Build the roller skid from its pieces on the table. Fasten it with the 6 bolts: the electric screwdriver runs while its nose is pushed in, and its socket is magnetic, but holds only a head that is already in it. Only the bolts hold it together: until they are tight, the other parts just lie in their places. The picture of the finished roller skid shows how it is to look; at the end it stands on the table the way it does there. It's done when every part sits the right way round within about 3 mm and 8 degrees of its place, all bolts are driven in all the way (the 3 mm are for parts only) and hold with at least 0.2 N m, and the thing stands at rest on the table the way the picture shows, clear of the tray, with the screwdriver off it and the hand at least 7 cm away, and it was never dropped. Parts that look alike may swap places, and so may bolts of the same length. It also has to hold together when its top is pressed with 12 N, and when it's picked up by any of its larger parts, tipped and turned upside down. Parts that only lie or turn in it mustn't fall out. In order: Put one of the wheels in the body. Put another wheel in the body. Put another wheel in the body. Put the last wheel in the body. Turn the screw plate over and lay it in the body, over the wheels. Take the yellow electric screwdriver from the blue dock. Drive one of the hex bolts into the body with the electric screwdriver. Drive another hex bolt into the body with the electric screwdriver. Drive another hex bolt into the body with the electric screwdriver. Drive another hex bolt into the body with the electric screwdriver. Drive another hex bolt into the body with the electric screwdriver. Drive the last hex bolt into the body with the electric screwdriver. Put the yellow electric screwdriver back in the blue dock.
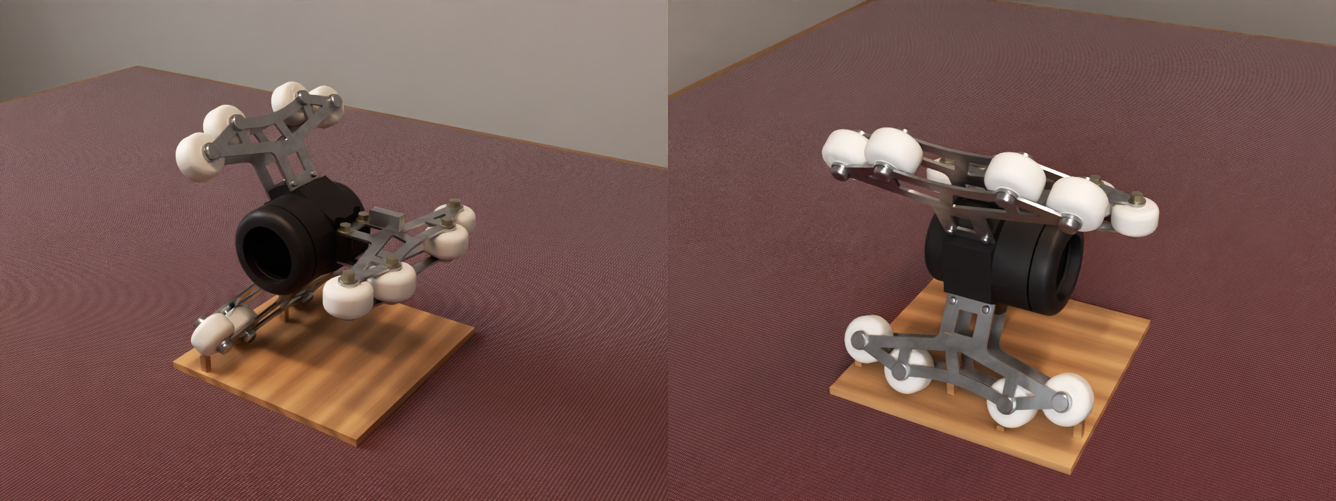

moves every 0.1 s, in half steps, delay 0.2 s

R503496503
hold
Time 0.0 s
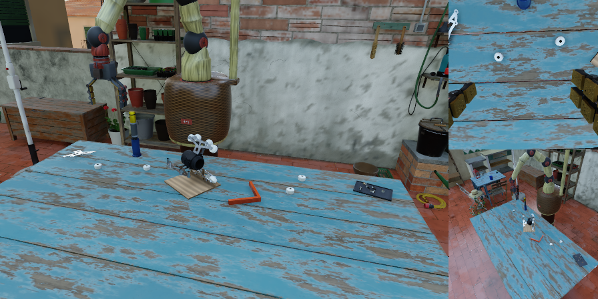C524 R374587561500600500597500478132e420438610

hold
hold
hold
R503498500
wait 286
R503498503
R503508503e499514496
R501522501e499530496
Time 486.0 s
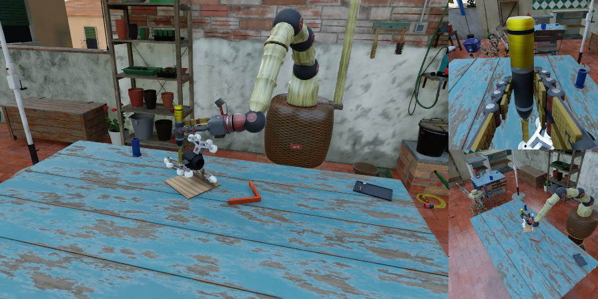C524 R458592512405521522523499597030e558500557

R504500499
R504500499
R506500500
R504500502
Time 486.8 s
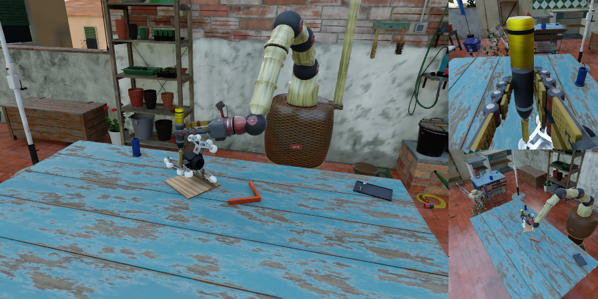C524 R459594511405520522523499597030e558502556

R504500502
R504500502
R501500501
R501500501
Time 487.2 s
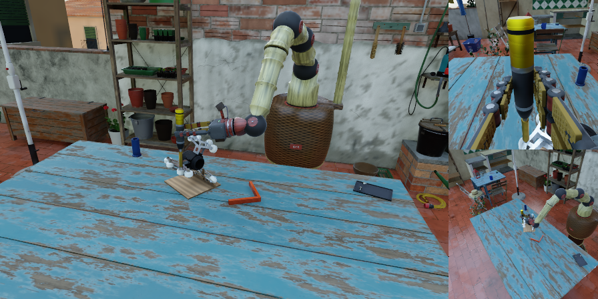C524 R459595511405520522523500597030e558503556

R503500503
R504500502
hold
hold
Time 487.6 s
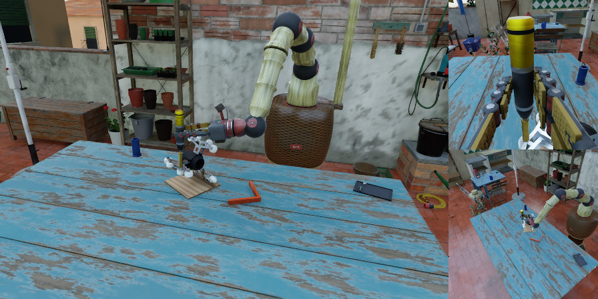C524 R459596511405520522523499597030e557503555

R501498501
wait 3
R503500503
R503504503
R503506503
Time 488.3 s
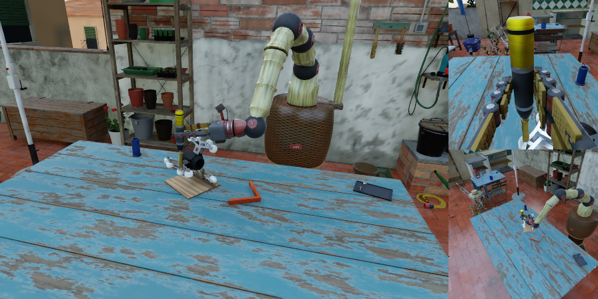C524 R459596511405520523523499597030e557504555

R503506503
hold
R501504501
hold
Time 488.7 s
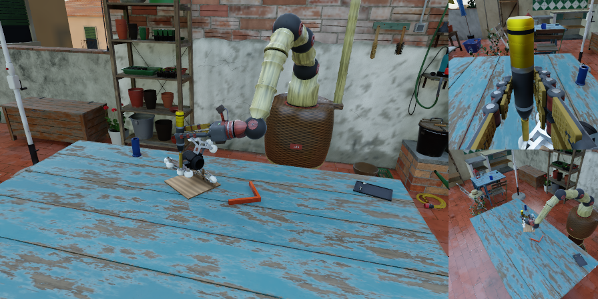C524 R459597511405520522523499597030e557505555

hold
hold
hold
R503504503
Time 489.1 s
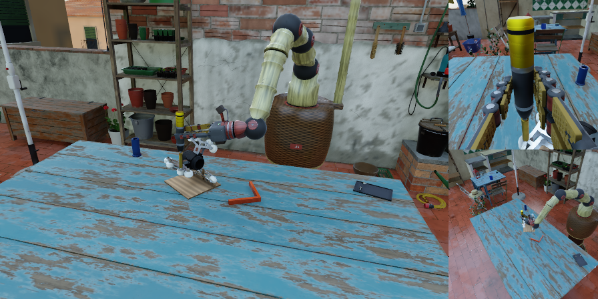C524 R459597511405520523523499597030e557505555

hold
hold
R503504503
hold
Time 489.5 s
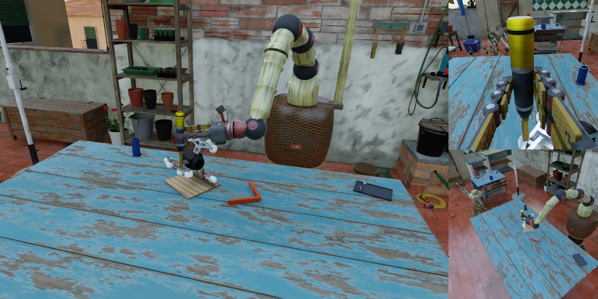C524 R459597511405520523523499597030e557505555

R503504503
hold
R503504503
hold
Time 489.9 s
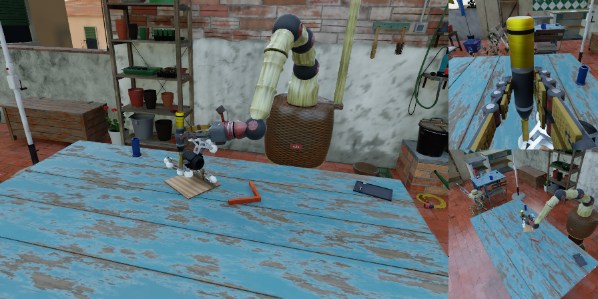C524 R459597511405519523523499597030e557505555

R501504501
hold
R503504503
R503506503
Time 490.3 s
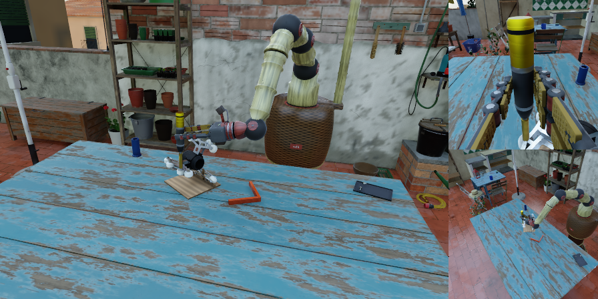C524 R459598511405520523523499597030e557505554

hold
hold
hold
hold
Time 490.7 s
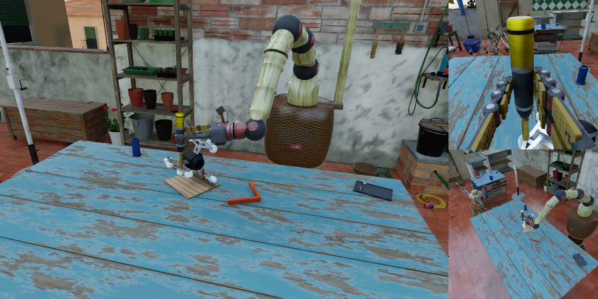C524 R459598511405519523523499597030e557506554

R501504501
hold
hold
R503506503
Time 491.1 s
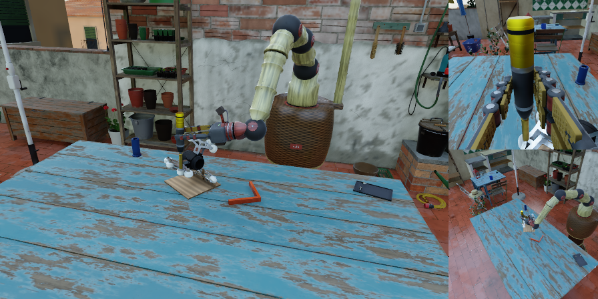C524 R459598511405520523523499597030e557506554

hold
hold
hold
hold
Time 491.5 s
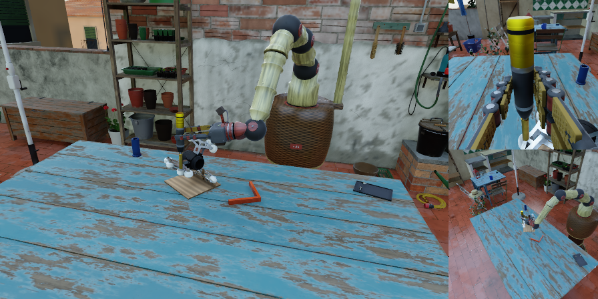C524 R459598511405519523523499597030e557506554

hold
hold
hold
hold
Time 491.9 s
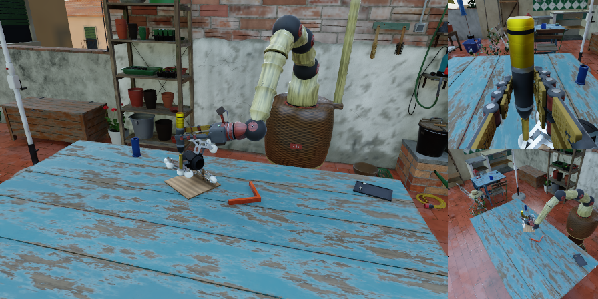C524 R459598511405519523523499597030e557506554

R503502503
R503498503
R503494503
R503490503
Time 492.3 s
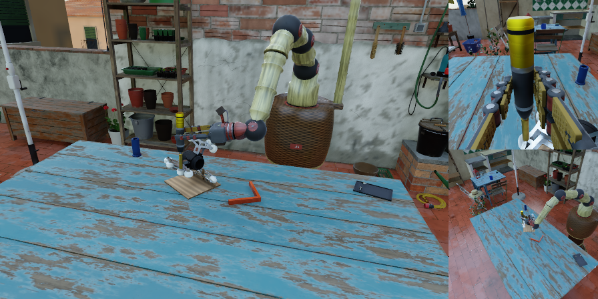C524 R459598511405519523523499597030e557505554

R503484503
R503478503
R503468503
R506464503
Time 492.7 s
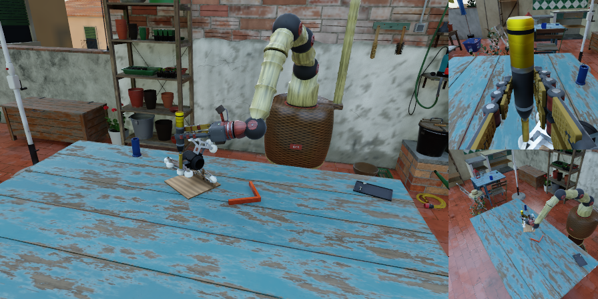C524 R459596511405520522523499597030e557503555

R504470504
R501476501
R500486500
hold
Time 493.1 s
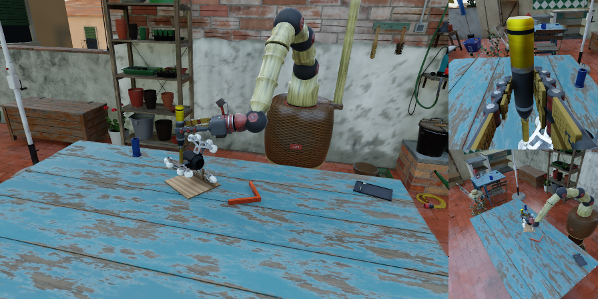C524 R459591511405521522523499597030e558499557

hold
hold
hold
hold
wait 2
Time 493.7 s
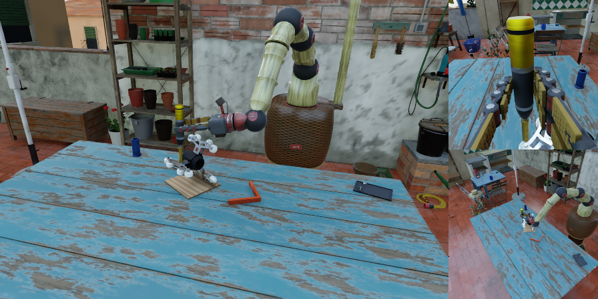C524 R459590511405521522523499597030e558499557

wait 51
R504490502
R503482503500502500500
R503468503499504499500
R504446502497506497500
R513426505497508494500
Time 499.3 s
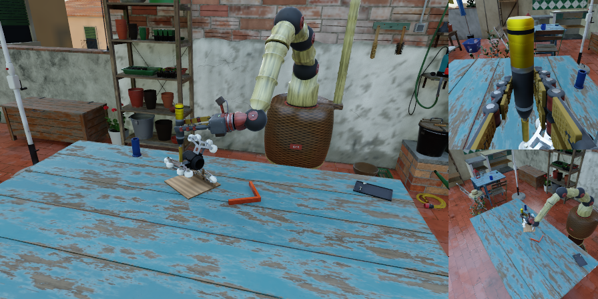C524 R459589511405521523524499597030e559498558

R526414511496512493500
R542412516495516491500
R559424517493518490500
R573440517493520490500
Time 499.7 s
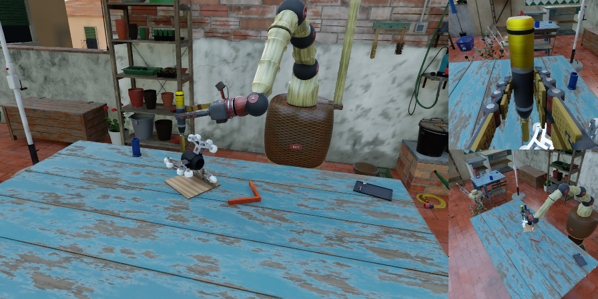C524 R462574513408526529531501595030e564486563

R581452520493522490500
R587466523492524488500
R591480528492524488500
R595490529489524488500
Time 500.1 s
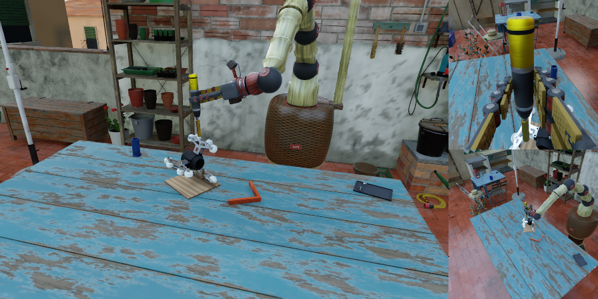C524 R478562517416536540544503590030e572477568

R598498532489524488500
R596504537489524488500
R596512537488526490500
R596514537488526490500
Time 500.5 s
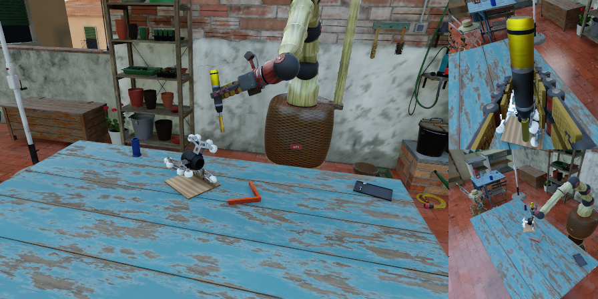C524 R498561524427546550559505581030e579471571

R599518534488526490500
R598522532485526489500
R598524532485526492500
R599524534485526492500
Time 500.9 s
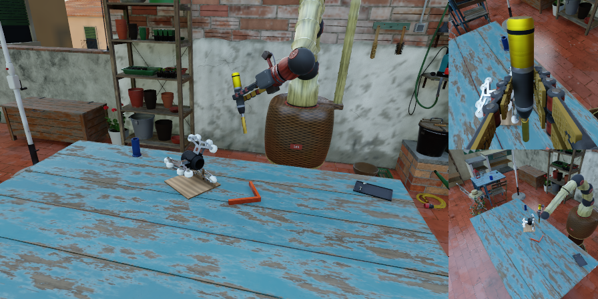C524 R520565531440557557573508568030e585467575

R599526531486524491500
R598530532486524491500
R596532531486524494500
R594532531485524495500
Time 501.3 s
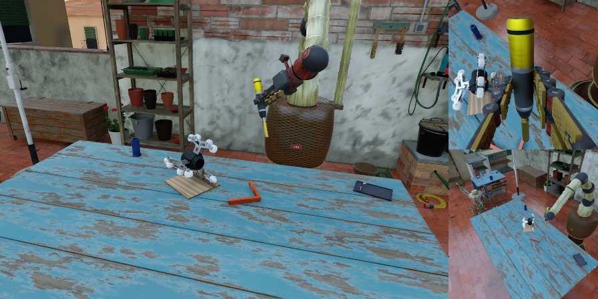C524 R541571537454566559584511553030e591464579

R595532532485524495500
R598532532486522497500
R598534530486522497500
R597536528486522497500
